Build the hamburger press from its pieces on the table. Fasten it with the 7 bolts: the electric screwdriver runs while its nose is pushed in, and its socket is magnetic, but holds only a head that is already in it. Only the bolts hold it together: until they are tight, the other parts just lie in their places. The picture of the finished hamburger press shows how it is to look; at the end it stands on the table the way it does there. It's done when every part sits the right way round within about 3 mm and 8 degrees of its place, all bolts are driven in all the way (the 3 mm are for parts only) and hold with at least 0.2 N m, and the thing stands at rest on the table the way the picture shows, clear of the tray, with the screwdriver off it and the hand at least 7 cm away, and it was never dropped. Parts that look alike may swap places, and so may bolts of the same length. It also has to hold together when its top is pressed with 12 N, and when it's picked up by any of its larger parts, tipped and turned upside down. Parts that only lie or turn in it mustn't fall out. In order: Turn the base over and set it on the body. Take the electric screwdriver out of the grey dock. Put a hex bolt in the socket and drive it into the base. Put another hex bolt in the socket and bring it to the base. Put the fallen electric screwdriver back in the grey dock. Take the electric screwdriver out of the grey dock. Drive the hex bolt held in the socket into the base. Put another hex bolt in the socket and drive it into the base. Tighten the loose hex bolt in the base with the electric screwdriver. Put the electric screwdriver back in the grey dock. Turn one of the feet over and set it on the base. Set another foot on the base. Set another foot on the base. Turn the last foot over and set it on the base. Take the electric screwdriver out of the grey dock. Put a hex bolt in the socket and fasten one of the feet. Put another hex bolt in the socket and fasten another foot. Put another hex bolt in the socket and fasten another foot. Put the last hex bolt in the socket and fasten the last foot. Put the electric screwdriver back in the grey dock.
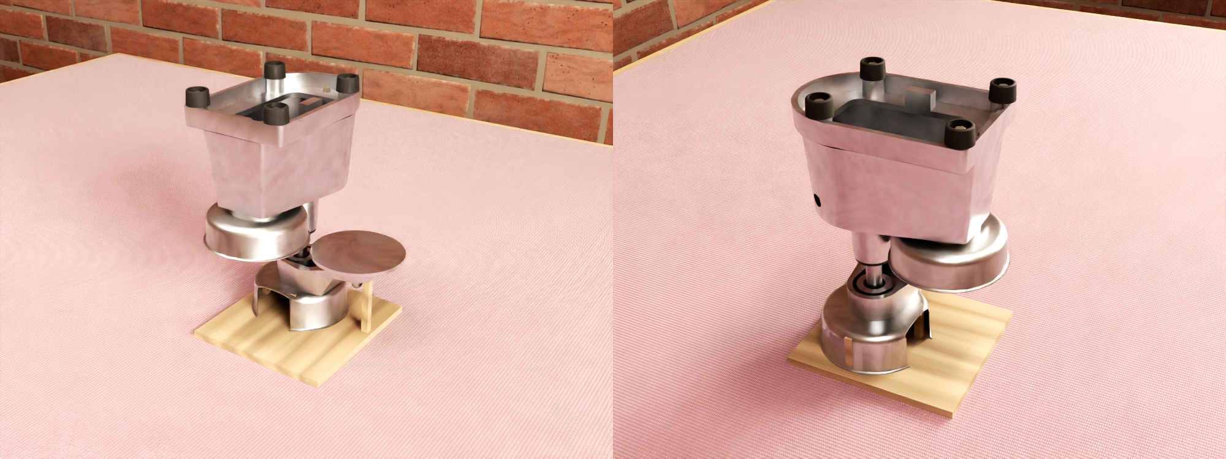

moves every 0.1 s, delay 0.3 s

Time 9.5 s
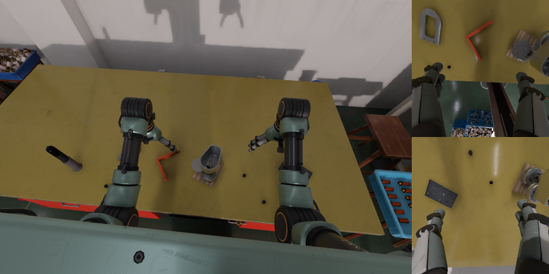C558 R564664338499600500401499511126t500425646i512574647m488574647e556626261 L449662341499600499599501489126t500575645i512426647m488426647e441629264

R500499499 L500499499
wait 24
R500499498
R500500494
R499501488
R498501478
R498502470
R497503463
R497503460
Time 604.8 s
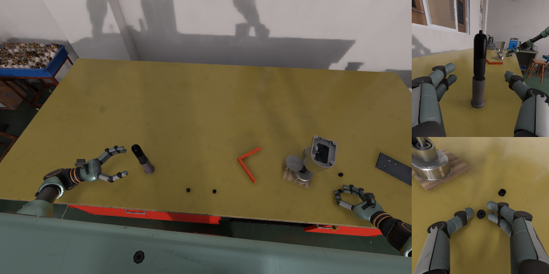C558 R642697304488566574593480532024t500479646i512520647m488521647e614606211 L416666327595498533533500405089t500554646i512447647m488448647e395617258

R499499502481498495500
R499500502478498494500
R500500502475497494500
R500500502476497495500
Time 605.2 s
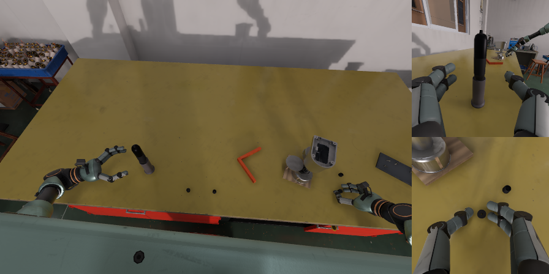C558 R642697305491583555590484540024t500479646i512520647m488521647e617604214 L416666327595498533533500405089t500554646i512447647m488448647e395617258

R501500502478498495500
R500500501485499496500
R499499500492499498500
hold
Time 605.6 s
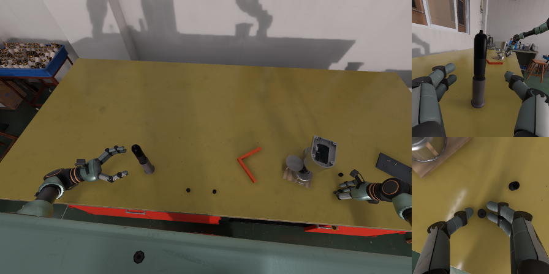C558 R642698305496597525588492547024t500479646i512520647m488521647e615608225 L416666327595498533533500405089t500554646i512447647m488448647e395617258

R500499498
hold
Rt500505500i500496500m500495500
Rt500506500i500495500m500494500
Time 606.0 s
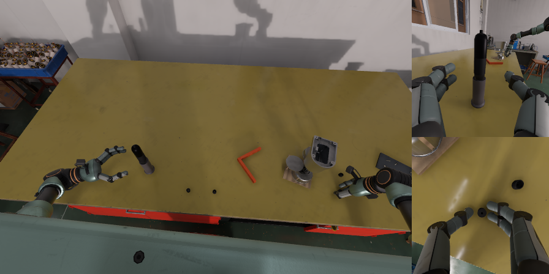C558 R642698305497598518587494549024t500479646i512520647m488521647e614610228 L416666327595498533533500405089t500554646i512447647m488448647e395617258

R500499500i500495500m500494500
Rt500506500i500495500m500494500
Rt500506500i500495500m500494500
Rt500503500i500495500m500499500
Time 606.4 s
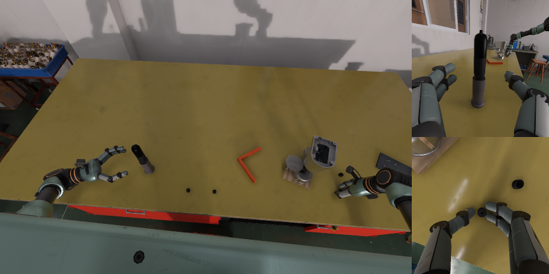C558 R642698305497598518587494549015t500484646i512516647m488516647e614610228 L416666327595498533533500405089t500554646i512447647m488448647e395617258

Rt500500499i500495500m500499499
Ri500495500
Ri500494500
Rt500503499i500499499m500497499
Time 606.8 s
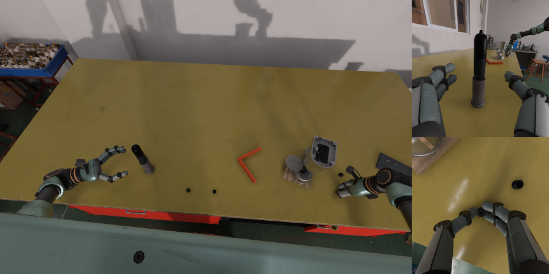C558 R642698305497598518587494549010t500486646i512510647m488515648e614610228 L416666327595498533533500405089t500554646i512447647m488448647e395617258

Rt500506498i500498498m500495498
Rt500509497i500497498m500493498
Rt500509497i500496498m500492497
Rm500491497
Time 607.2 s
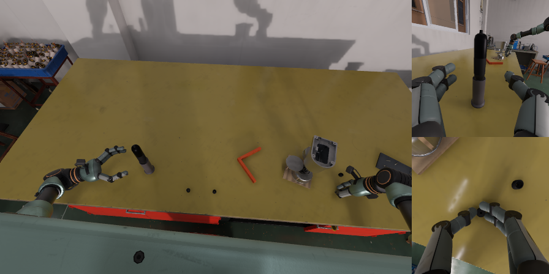C558 R642698305497598518587494549007t500486645i512506646m488514647e614610228 L416666327595498533533500405089t500554646i512447647m488448647e395617258

hold
R500498499502500500500m500490496
R501497498505501501500
R501496496512502502500
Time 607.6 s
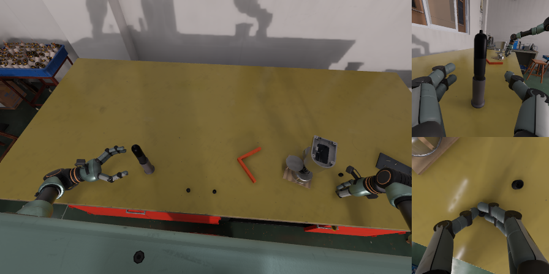C558 R642698305497598518587494549003t500489645i512503644m488515647e614610228 L416666327595498533533500405089t500554646i512447647m488448647e395617258

R500497495518502504500m500490497
R500497495522502505500
R501498495524503506500
R501499495523503506500i500499500
